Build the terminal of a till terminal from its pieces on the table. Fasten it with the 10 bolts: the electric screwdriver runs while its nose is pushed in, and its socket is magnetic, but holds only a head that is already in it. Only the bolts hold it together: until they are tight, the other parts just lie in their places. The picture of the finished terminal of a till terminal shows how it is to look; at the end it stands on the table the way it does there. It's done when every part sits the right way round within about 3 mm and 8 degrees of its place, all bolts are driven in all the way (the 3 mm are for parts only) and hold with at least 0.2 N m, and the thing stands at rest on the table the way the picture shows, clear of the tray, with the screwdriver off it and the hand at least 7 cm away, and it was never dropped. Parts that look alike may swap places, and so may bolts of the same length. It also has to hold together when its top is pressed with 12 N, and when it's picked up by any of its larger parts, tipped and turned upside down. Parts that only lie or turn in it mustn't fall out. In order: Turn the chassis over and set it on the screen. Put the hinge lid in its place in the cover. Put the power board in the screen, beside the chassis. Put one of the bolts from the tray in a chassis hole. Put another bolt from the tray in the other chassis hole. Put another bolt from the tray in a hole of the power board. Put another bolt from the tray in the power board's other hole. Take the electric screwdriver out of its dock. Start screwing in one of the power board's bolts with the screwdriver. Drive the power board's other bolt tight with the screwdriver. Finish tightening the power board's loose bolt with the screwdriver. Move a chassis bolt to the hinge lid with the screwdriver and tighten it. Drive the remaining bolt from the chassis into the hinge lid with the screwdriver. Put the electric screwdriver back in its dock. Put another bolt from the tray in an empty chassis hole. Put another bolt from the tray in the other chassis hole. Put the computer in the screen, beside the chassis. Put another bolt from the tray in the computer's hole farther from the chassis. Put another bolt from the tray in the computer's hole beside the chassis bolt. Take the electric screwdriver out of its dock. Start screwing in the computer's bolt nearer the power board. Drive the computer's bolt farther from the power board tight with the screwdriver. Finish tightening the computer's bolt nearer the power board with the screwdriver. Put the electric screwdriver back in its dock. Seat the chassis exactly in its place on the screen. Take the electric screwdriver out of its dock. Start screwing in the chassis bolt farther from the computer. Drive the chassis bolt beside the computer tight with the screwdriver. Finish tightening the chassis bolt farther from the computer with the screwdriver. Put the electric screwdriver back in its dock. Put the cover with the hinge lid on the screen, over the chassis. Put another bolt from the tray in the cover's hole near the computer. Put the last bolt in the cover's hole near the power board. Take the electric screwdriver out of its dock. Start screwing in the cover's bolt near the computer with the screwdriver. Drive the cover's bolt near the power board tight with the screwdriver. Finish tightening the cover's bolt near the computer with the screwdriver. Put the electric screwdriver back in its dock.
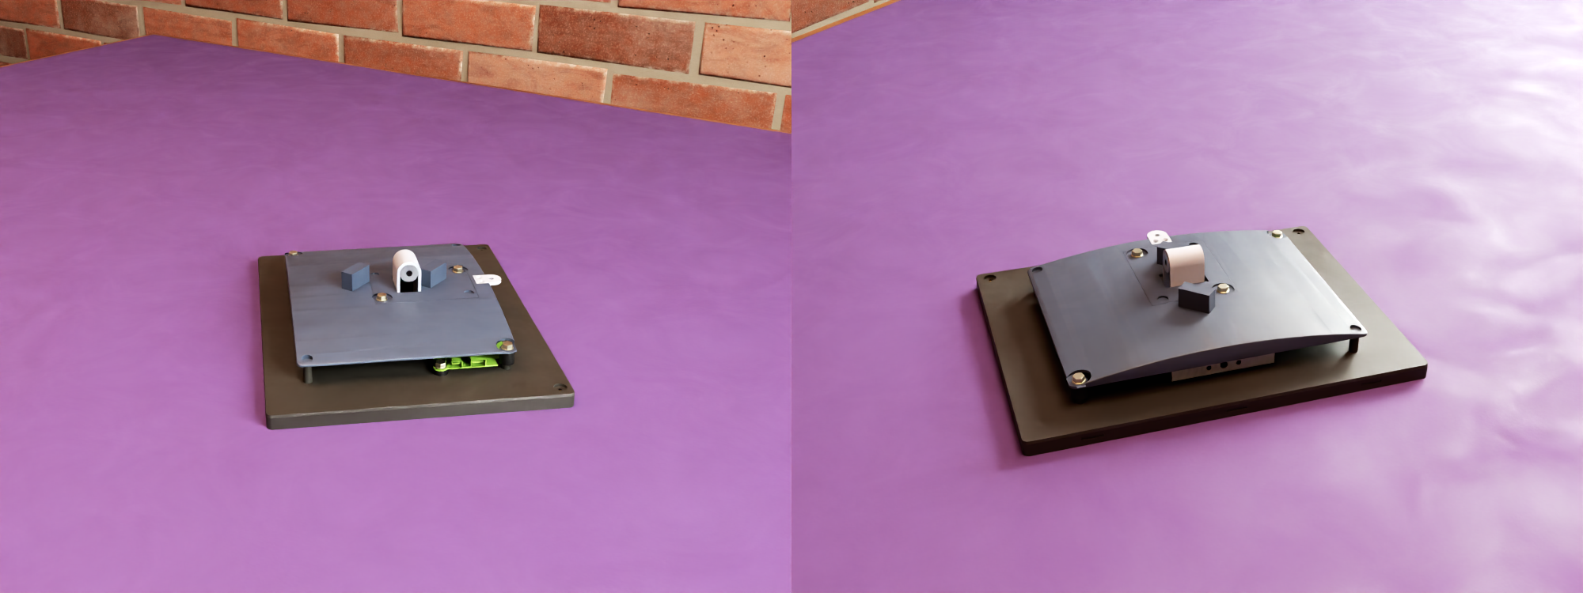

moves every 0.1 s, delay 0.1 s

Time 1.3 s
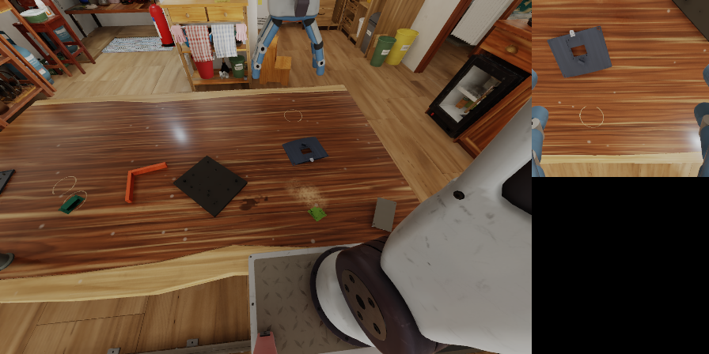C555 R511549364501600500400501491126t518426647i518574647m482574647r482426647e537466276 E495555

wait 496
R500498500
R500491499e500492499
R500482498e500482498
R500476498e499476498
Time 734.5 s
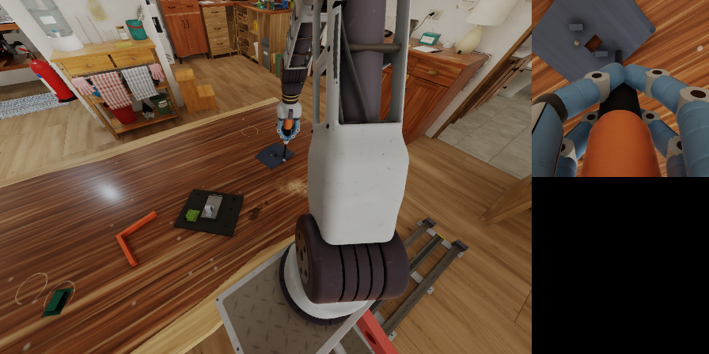C550 R521617410501600499600499504000t520497645i518508646m482506645r482494646e524490342 E466550

hold
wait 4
R499501498501500499500
R497501497503500498500
R494501495505500496500
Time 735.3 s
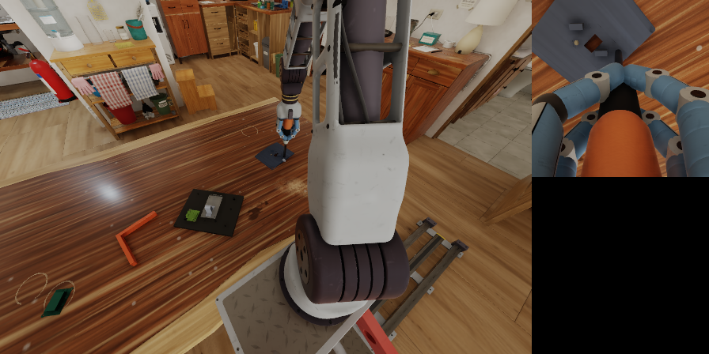C550 R520617409503600501600497504000t520497645i518508646m482506645r482494646e523489341 E466550

R492501493506500494500
R491501491507500493500
R490502489509500492500
R490503488509500492500
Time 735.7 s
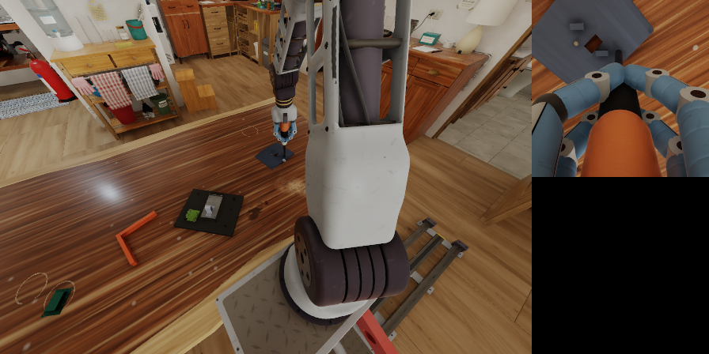C550 R518617407511599509599489503000t520497645i518508646m482506645r482494646e520487337 E466550

R489504488509500492500
R490505488509500492500
R490506488509500492500
R492506490508500493500
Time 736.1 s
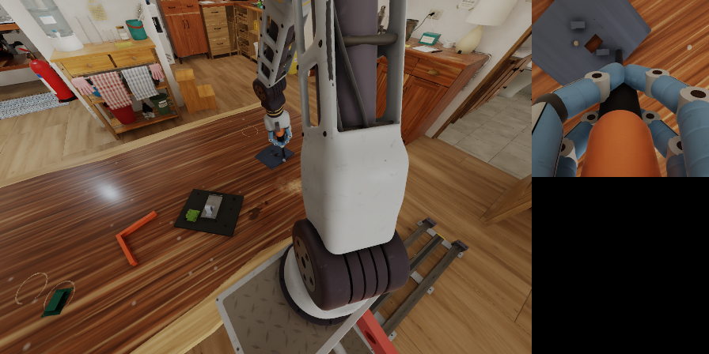C550 R514618402522595522597477501000t520498645i518509646m482506645r482494646e514484333 E466550

R493505492506500494500
R495504494504500496500
R496503496502500498500
R498499497
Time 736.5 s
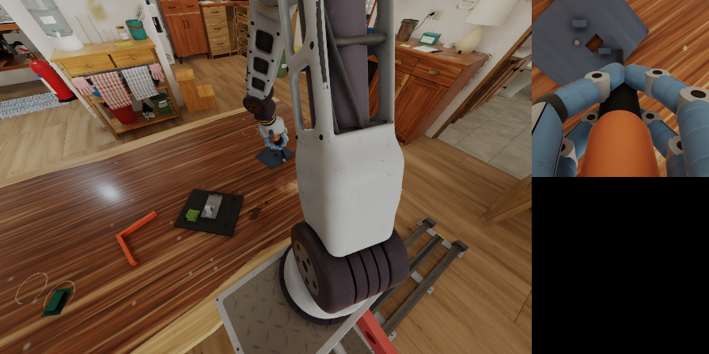C550 R511619399530591530595469499000t520498645i518509646m482506645r482494646e509484331 E466550

R499495497
R499492497
R498493498
hold
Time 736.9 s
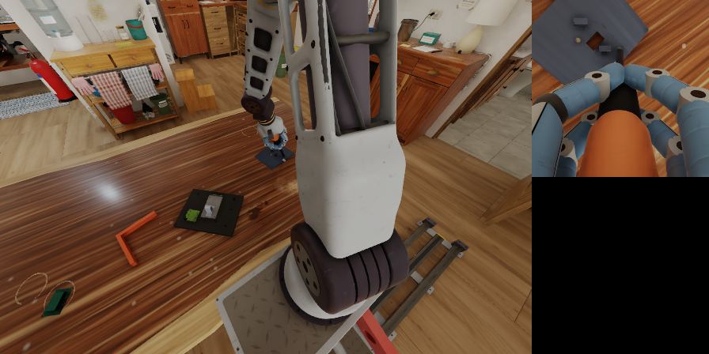C550 R510617398530591530595469499000t520498645i518509646m482505645r482494646e509483329 E466550

R499498500
hold
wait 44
R500496500
R500493499
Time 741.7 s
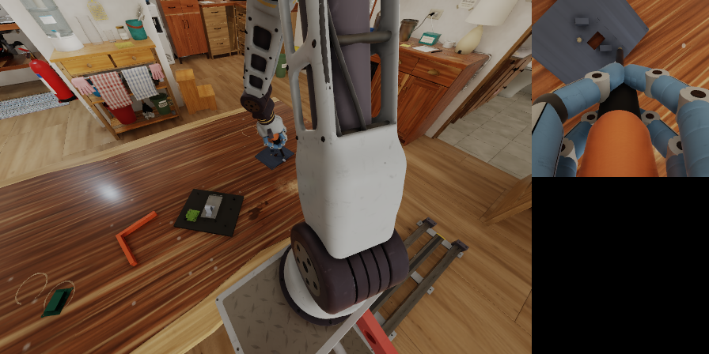C550 R510617398530591530595469499000t520498645i518509646m482505645r482494646e509482328 E466550

R500488499
R500485500
R500485500
R500487501
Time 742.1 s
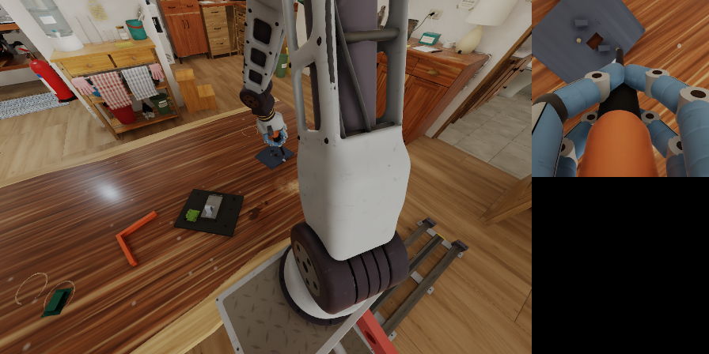C550 R510612398530591530595469499000t520498645i518509646m482505645r482494646e510480325 E466550

R500492500
R500496500
hold
hold
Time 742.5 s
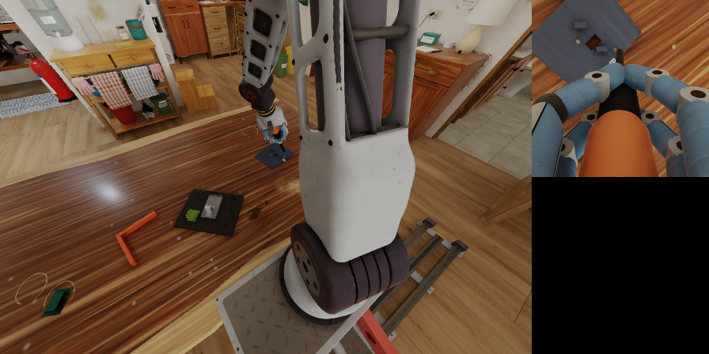C550 R510610398530591530595469499000t520498645i518508646m482505645r482494646e511479323 E466550

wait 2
B500504500
B500513500
B501523500
B501533500
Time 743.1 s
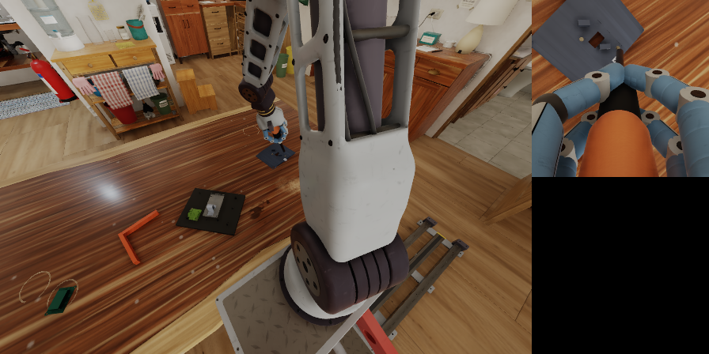C550 R510610398530591530595469499000t520498645i518509646m482505645r482494646e511479323 E466550

B501542501
B502550501
B502557501
B502562500
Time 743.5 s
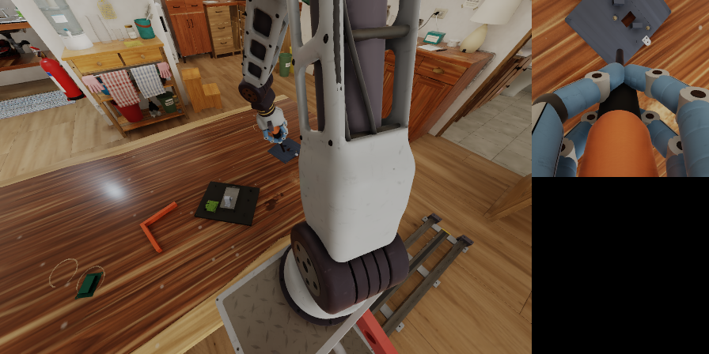C550 R510610398530591530595469499000t520498645i518509646m482505645r482494646e511479323 E466550

B502567501
B502570501
B503572501
B503571500
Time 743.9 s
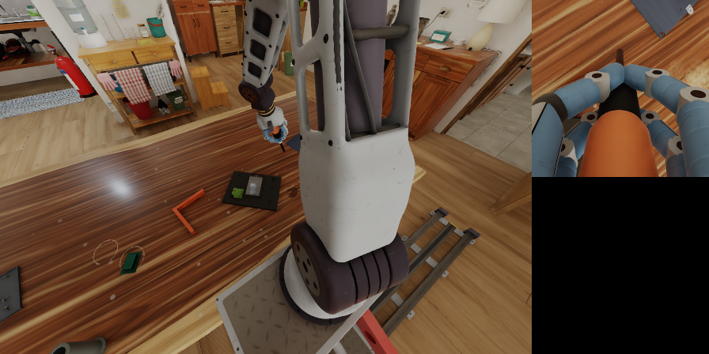C550 R510610398530591530595469499000t520498645i518508646m482505645r482494646e514479325 E466550

B502570500
B502567501
B503563501
B502557501
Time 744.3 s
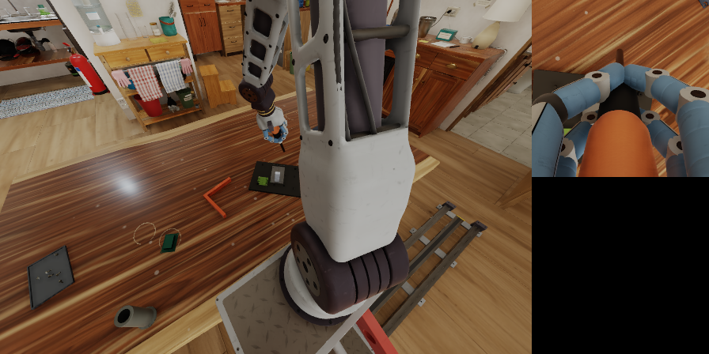C550 R510609398530591530595469499000t520498645i518508646m482505645r482494646e511479323 E466550

B501551500
B502543500
B502534500
B501525501
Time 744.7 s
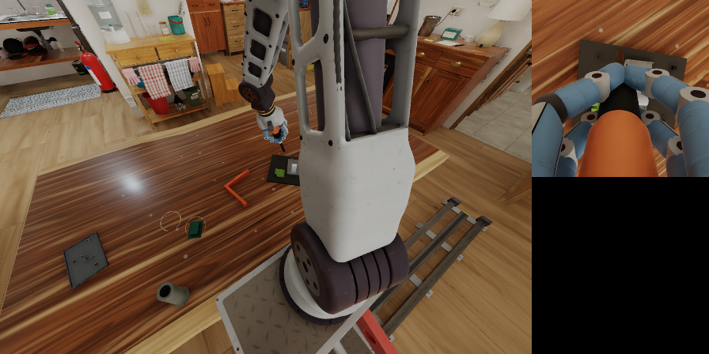C550 R510610398530591530595469499000t520498645i518508646m482505645r482494646e511479323 E466550

B500515501
hold
hold
hold
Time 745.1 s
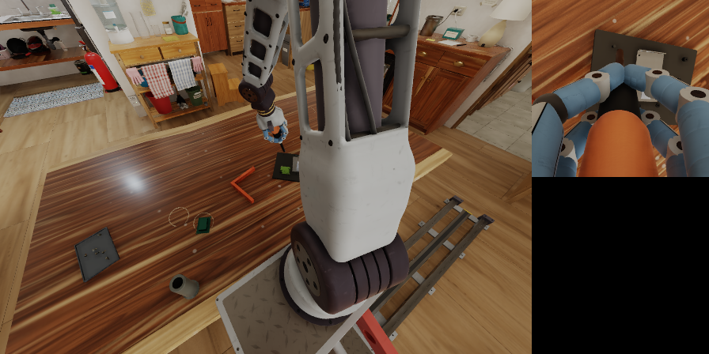C550 R510610398530591530595469499000t520498645i518508646m482505645r482494646e511479323 E466550

hold
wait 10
R500498500
R500493500
R500485500500499500500
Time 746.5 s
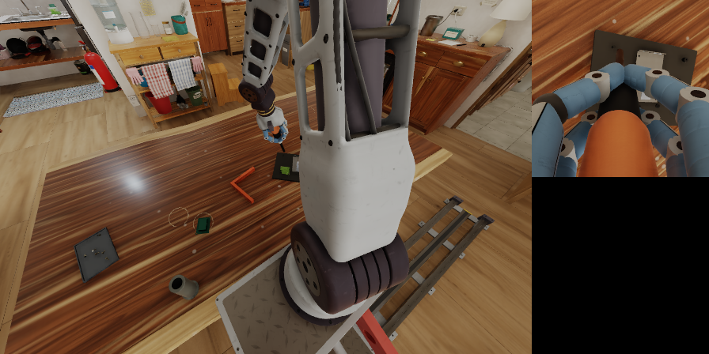C550 R510609398530591530595469499000t520498645i518508646m482505645r482494646e511479323 E466550

R500472500499497500500
R500461498499496501500
R496455487498494501500
R491457475498492501500
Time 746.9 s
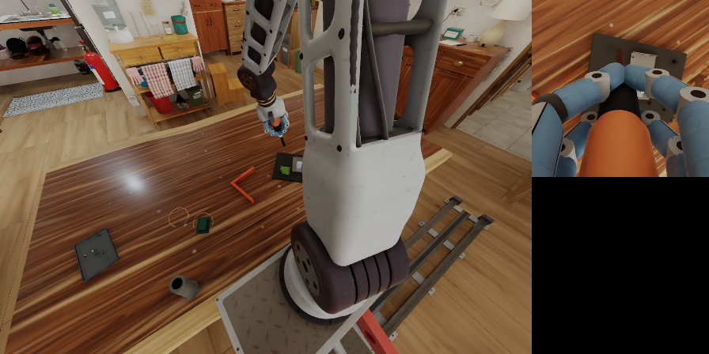C550 R510599398528591530595470503000t520498645i518508646m482505645r482494646e514475316 E466550

R485467463497491502500
R482479456496490502500
R480489453496490501500
R480494453496490501500
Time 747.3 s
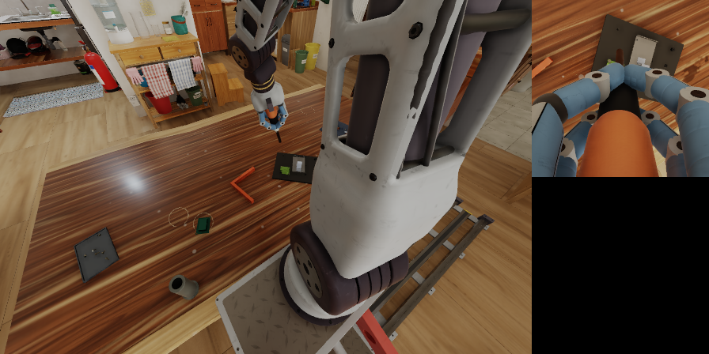C550 R504585382522593530594472518000t520498645i518508646m482505645r482494646e519468293 E466550

R479497453496490502500
R479497453496489502500
R479497454495489502500
R479498454495489502500
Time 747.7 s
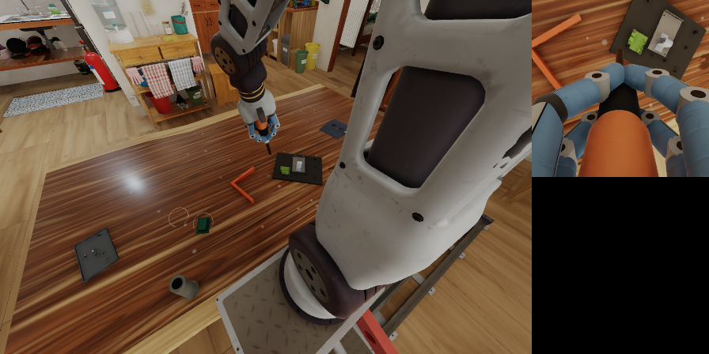C550 R495583362516595528591475533000t520498645i518508646m482505645r482494646e524466279 E466550

R478499455495489502500
R477500455494489501500
R476500456494489501500
R476501455494489501500
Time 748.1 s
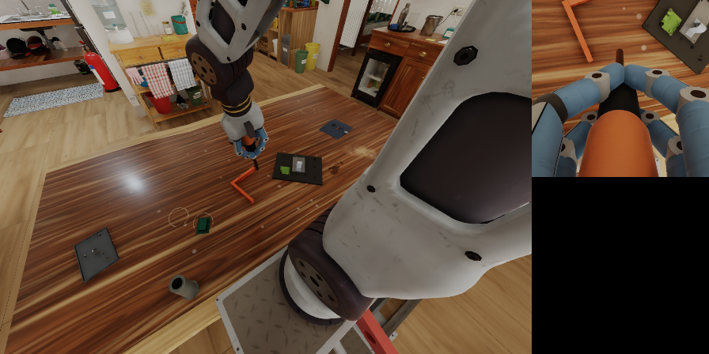C550 R485583344510597524585479548000t520498645i518508646m482505645r482494646e530466272 E466550

R477499455494489502500
R478499455494489502500
R476498455494489501500
R474499457493488501500
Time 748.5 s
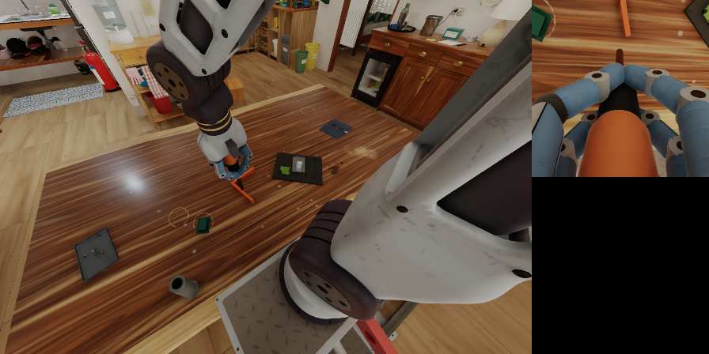C550 R477583327505598519578484561000t520498645i518508646m482505645r482494646e535466269 E466550

R474497458493488501500
R475496459493488501500
R474497459493488500500
R474500459493488500500
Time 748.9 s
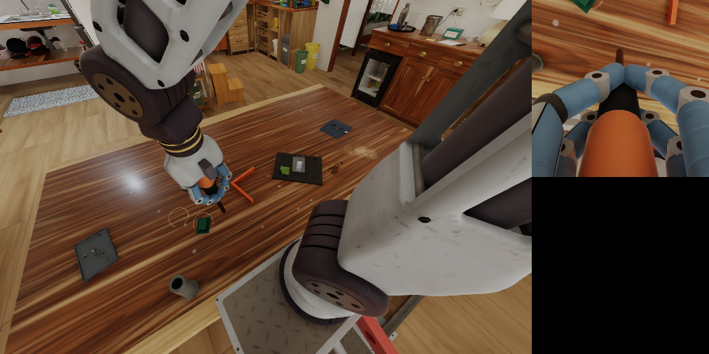C550 R465582308502599510564491576000t520498645i518508646m482505645r482494646e535466271 E466550

R473501459493488500500
R474500458493489500500
R473501456494492500500
R472503456496494500500
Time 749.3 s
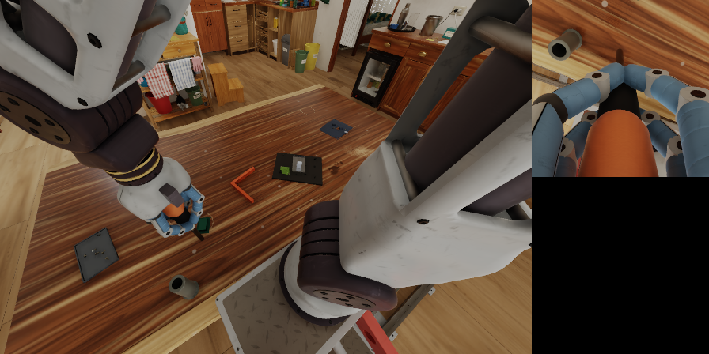C550 R454582290502600502551498586000t520498645i518509646m482505645r482494646e529466274 E466550

R475507458
R479511462498498501500
R486514476
R492514490499500500500
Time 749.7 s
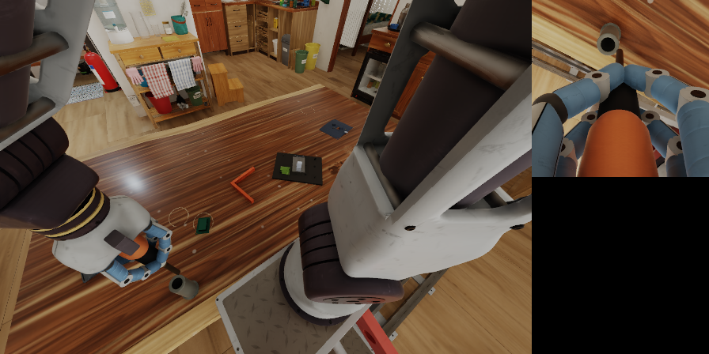C550 R444585274501600499547500588000t520498645i518508646m482505645r482494646e519466275 E466550

R497509498
hold
hold
hold
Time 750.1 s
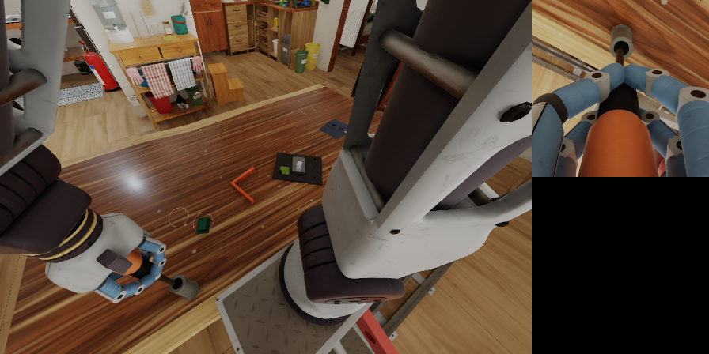C550 R443588272502600499547500588000t520498645i518508646m482505645r482494646e516466274 E466550

hold
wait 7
R501506500
R502516501
R501530501
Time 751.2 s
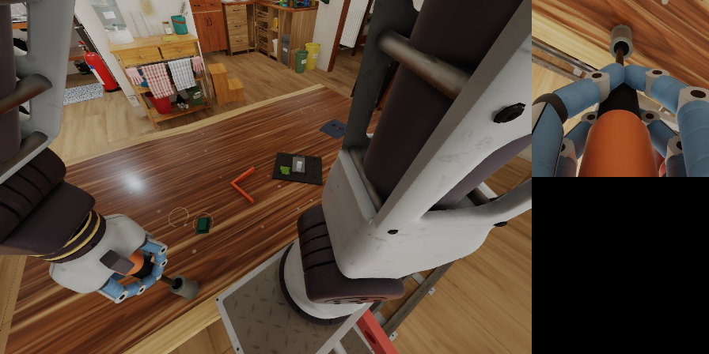C550 R443590273501600499547500588000t520498645i518508646m482505645r482494646e515466274 E466550

R500541501
R499546501
R500544501
R499533501
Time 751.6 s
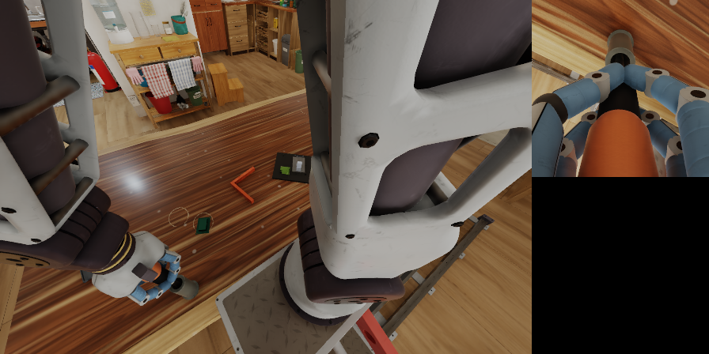C550 R443610273502600499547500588000t520498645i518508646m482505645r482494646e497470274 E466550

R499520501
R500509500
R500503500
hold
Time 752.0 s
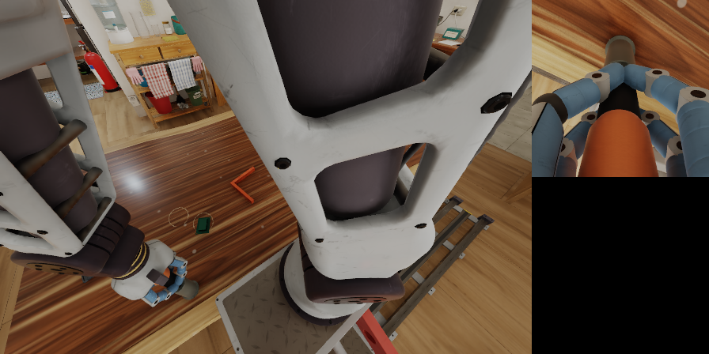C550 R443616273502600499547501588000t520498645i518508646m482505645r482494646e491472274 E466550

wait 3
R500500500
R501503499
R501504499
R501504500
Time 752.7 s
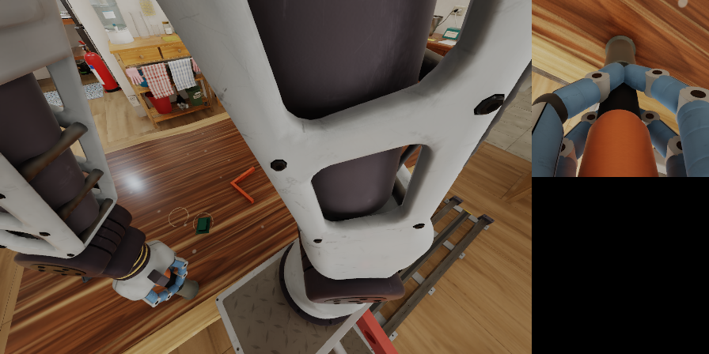C550 R443617273502600499547501588000t520498645i518509646m482505645r482494646e490473274 E466550

R500503500
R499498500
hold
hold
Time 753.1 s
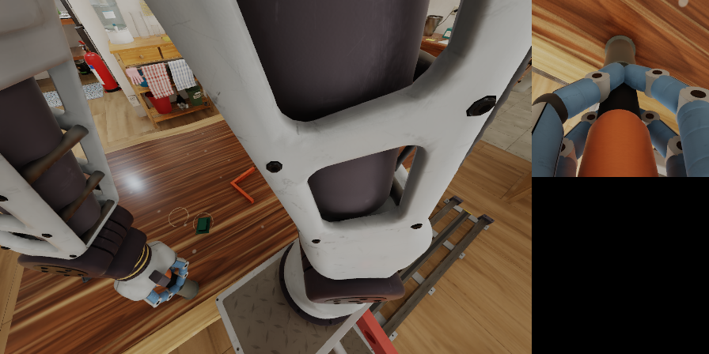C550 R443617273502600499547501588000t520498645i518509646m482505645r482494646e490473274 E466550

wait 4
R500500500i500484492m500485493
Rt499501498i500492496m500494497r500507496
Rt499484501i500509500m500512501r500489500
Rt499477501i500521501m500524501r500477501
Rt499476501i500524501m500527501r500474501
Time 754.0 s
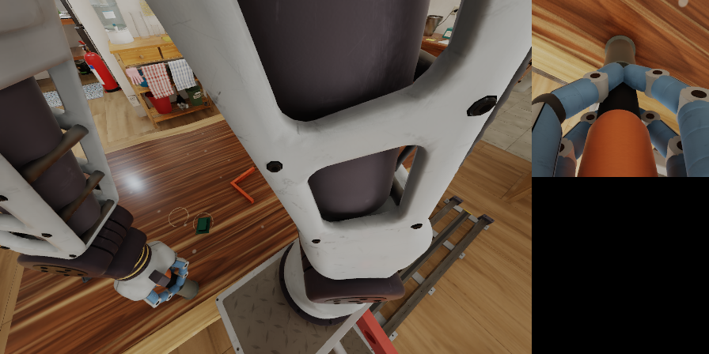C550 R443617273502600499547500588002t520493644i518511645m482509645r482491645e490473274 E466550

Rt498477501r500477501
Rt499490500i500507500m500508500r500491500
Rt499497500m500501500r500499500
R500499500t500500501i500502500m500501500r500501500
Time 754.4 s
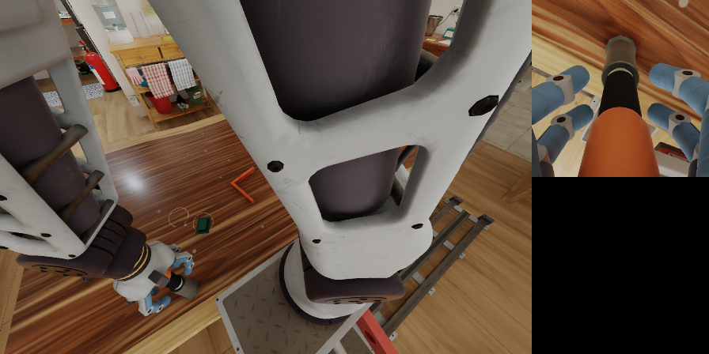C550 R443617273501600499547501588049t518467646i518532646m482532646r482467646e490473274 E466550

R500494500t500500501r500500501
R499487500t500499500i500501500r500499500
R500477501
R501468501
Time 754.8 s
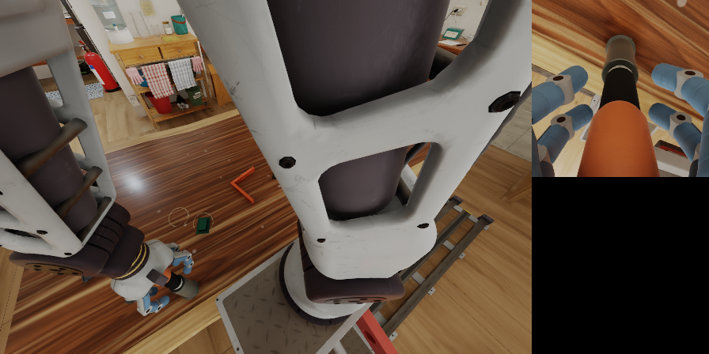C550 R443613273501600499547501588050t518467647i518533646m482533646r482467647e495471274 E466550

R500462500
R499461499
R500463499
R500467500
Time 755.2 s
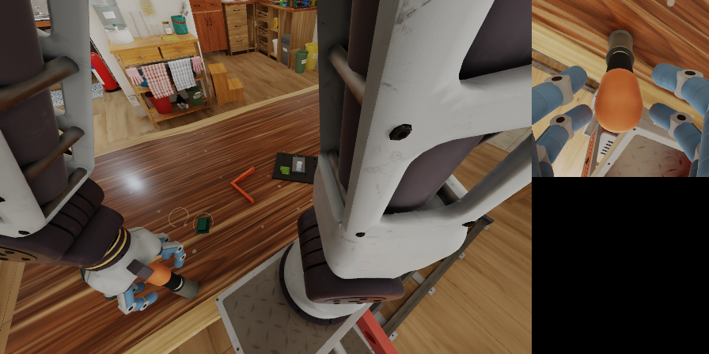C550 R443598273501600499547501588050t518467647i518533646m482533646r482467647e510467275 E466550

R500475500
R500483500
R500491500
R500497500
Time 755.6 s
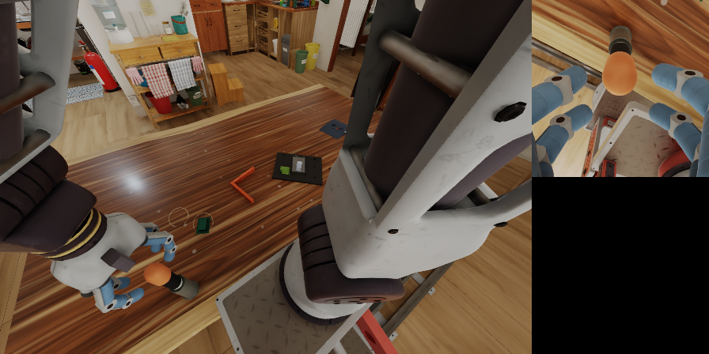C550 R443588273501600499547501588050t518467647i518533646m482533646r482467647e517466275 E466550

hold
hold
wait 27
R502500503t500504500i500496500m500497500r500504500
R506500509t500507500i500493500m500493500r500507500
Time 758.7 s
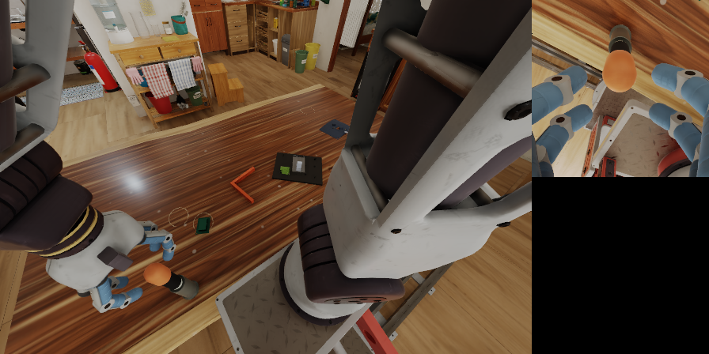C550 R443588273501600499547500588050t518467647i518533646m482533646r482467647e517466275 E466550

R513502518500499500500i500495500m500494500r500505500
R521505527500498500500t500505500i500495500r500505500
R527506535500498500500t500505500i500495500m500496500r500505500
R530505539500497500500t500504499i500495499m500495499r500506499
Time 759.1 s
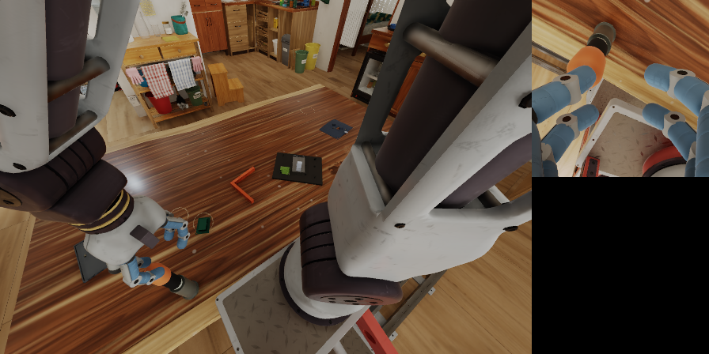C550 R452589284501600498545501589035t518475647i518525646m482526646r482474647e522466275 E466550

R530505542500497500500t500513496i500481494m500481494r500519494
R529506543501496501500t500521491i500470487m500470487r500530487
R530506544501496501500t500517494i500476490m500476491r500524490
R533505544501496500500t500490504i500514505m500513505r500486505
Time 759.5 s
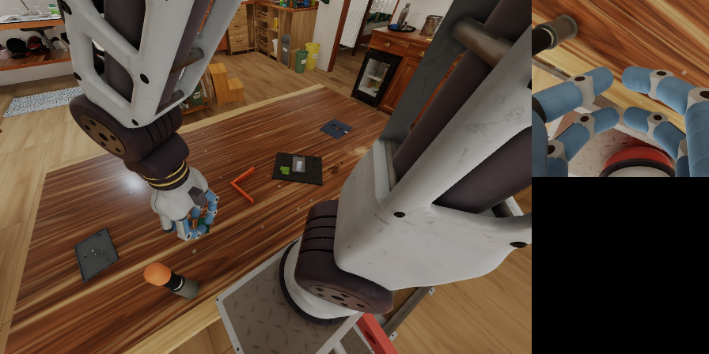C550 R464592301500600498540502591000t518492641i518503638m482506639r482494640e528466274 E466550

R534504545501496500500i500520508m500517507
R534504545501496500500m500516506
R533504545502496499500r500493502
R533505546502496499500
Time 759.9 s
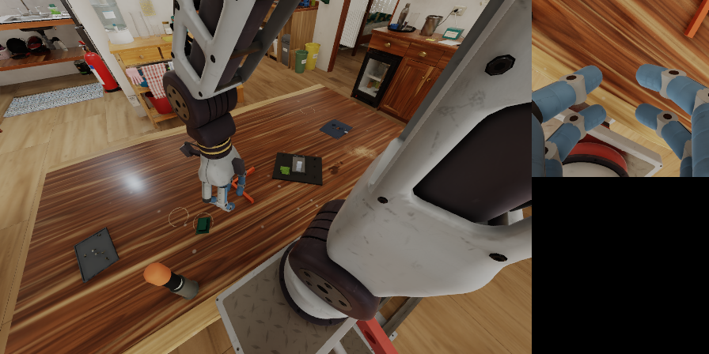C550 R478594320500600498535502594028t518478646i518522646m482522646r482478646e528466274 E466550

R533506545501496500500t500499500
R533508544501496500500
R533509543501496499500
R534509545501496499500
